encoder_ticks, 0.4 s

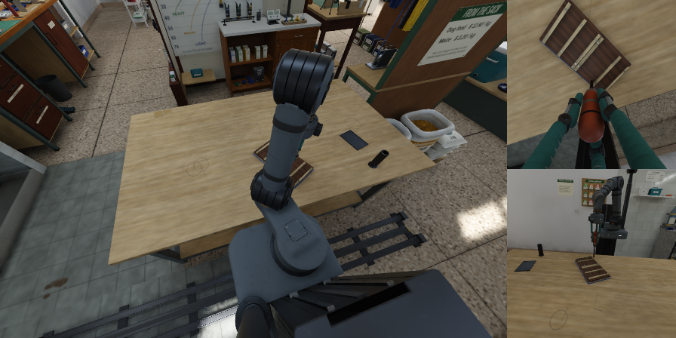R joints -11 54 8 123 -15 58 100, 417 -158 203, 1 0 -100, 37 -93 1, 33. Torso joints 725. Base. Camera 8 148 787, 54 -16 -83, -29 -96 0
1922,2663,2135,3442,1876,2704,3186,33,725,0,0,2048

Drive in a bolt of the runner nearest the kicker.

1925,2686,2120,3465,1868,2696,3211,0,725,0,0,2048
